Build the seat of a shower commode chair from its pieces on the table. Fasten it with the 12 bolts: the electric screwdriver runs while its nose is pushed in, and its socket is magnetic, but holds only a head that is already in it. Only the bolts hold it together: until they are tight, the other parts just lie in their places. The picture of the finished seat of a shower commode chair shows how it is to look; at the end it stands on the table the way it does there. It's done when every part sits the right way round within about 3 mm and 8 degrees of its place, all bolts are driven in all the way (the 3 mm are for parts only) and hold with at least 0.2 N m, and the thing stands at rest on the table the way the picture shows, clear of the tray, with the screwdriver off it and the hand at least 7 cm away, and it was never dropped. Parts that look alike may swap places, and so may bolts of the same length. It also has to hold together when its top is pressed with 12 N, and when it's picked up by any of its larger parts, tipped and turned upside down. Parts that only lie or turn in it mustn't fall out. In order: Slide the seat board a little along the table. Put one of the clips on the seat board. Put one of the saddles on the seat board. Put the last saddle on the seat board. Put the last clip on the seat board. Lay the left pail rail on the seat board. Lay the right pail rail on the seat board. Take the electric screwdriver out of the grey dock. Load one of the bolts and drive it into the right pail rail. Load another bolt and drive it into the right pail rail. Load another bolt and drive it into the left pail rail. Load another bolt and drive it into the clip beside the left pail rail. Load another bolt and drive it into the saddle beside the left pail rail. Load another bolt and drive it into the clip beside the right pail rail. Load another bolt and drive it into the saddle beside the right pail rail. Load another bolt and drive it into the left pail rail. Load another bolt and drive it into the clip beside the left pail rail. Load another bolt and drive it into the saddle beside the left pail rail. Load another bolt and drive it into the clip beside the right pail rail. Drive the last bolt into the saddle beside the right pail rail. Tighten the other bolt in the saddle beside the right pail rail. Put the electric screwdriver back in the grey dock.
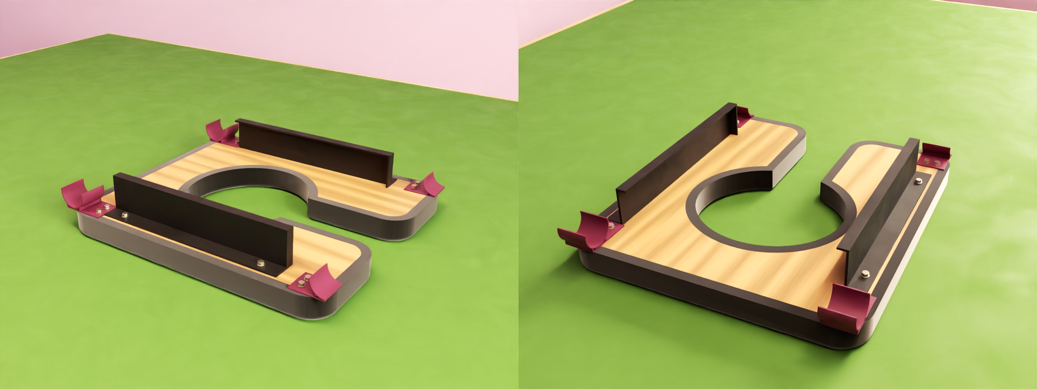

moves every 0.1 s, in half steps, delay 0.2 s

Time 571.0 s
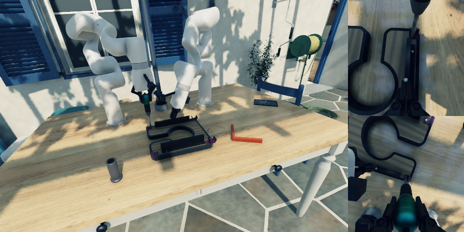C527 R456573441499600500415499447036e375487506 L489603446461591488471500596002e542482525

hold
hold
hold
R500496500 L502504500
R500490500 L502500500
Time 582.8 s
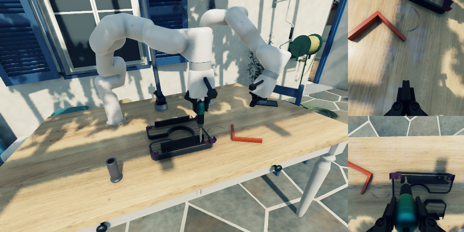C527 R520571396499600500404499474036e428500449 L608597455467594501451482585000e560483515

L572500576513492475500
L568502578513492475500
L567502582515492475500
L565500584515494473500
L565498584513492471500
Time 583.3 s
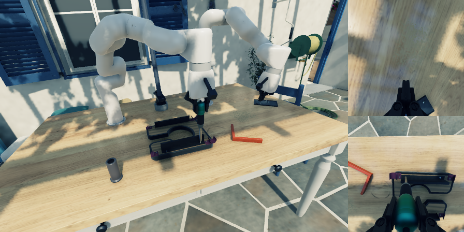C527 R520571397499600500404499474036e428500449 L628597476488599512441483579000e559483521

L563502585513492469500
L561508583513492469500
L562514577513492469500
L563526571511492471500
L560538561511494473500
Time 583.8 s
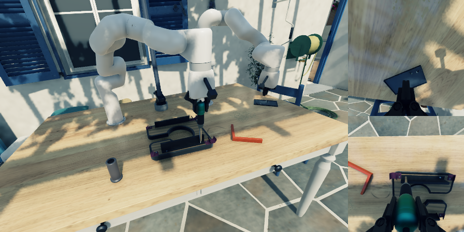C527 R520571397499600500404499474036e428500449 L645598498513596524431491572000e559482525

L555550550509496477500
L548556538506498483500
L537552530503498488500
L526538517501498492500
L515524512
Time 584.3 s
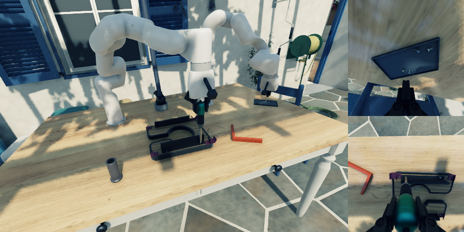C527 R520571397499600500404499474036e428500449 L658609510528591531428498569000e570486516

L508514505500500498500
hold
hold
L500500500
hold
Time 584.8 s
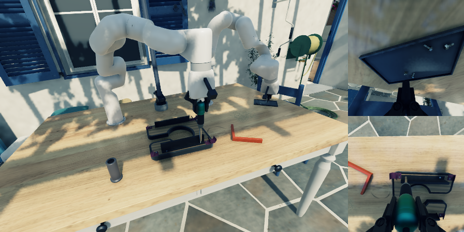C527 R520571397499600500404499474036e428500449 L661614512530590532427500569000e574488513

hold
hold
hold
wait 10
L500502500
L502506502
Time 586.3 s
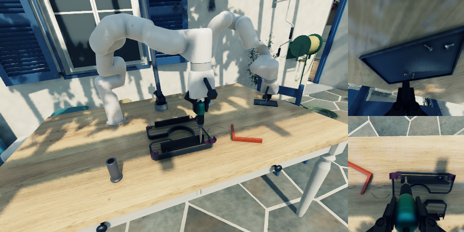C527 R520571397499600500404499474036e428500449 L661614512530590532427500569000e574488513

L504508502
L504508502
L502508502
L500510502
L498506500
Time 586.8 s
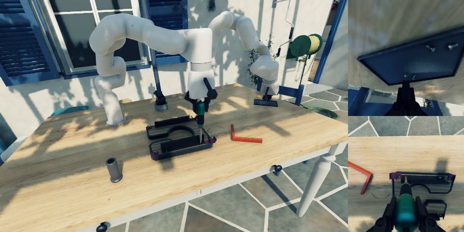C527 R520571397499600500404499474036e428500449 L661616512530590532427500569000e575488511

L496502496
L495502493
L493502493
L493502491
L493502491
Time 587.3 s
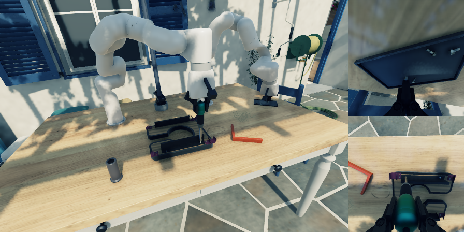C527 R520571397499600500404499474036e428500449 L661617512530590532427500569000e575489511

L493498493
L492492495500500500514
L494482495500500500509
L497472494
L495468491
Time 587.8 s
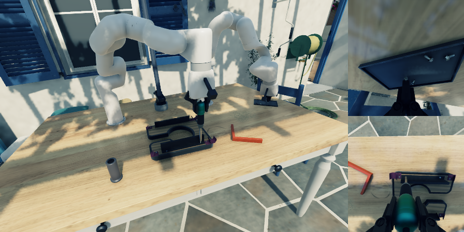C527 R520571397499600500404499474036e428500449 L659616510530590532427500569002e573487512

L493470491
L494478495
L496484496
hold
L500498500
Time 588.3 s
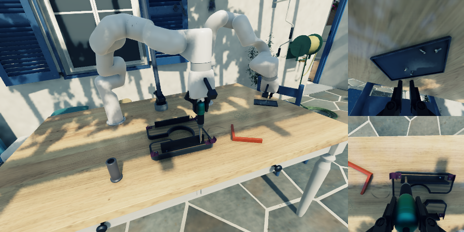C527 R520571397499600500404499474036e428500449 L658608508530590532427500569007e568485517

hold
hold
hold
hold
hold
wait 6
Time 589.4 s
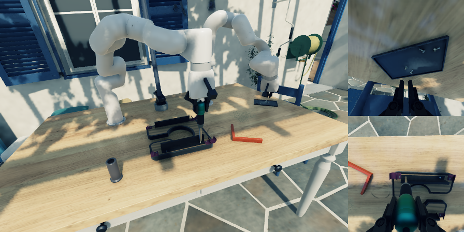C527 R520571397499600500404499474036e428500449 L657608508530590532427500569008e568485517

hold
hold
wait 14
L500500500498496498500
L500500500494488497500
L498500502488476497500
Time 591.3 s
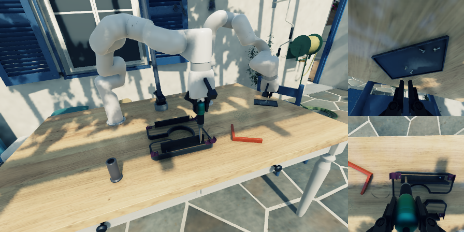C527 R520571397499600500404499474036e428500449 L658608508530590532426501568008e568485517

L500500502482464496500
L500502504481454494500
L500502504479446494500
L497502506477440493500
L497500506476440495500
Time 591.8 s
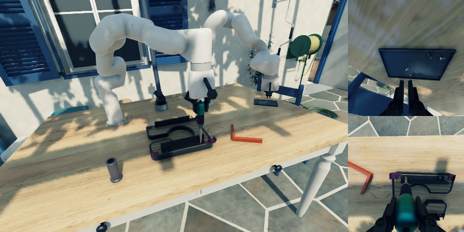C527 R520571397499600500404499474036e428500449 L657608509524593527408513536008e568485517

L497502506478440496500
L500500504480440496500
L498502504482440498500
L500500504482438500500
L498502504484440500500
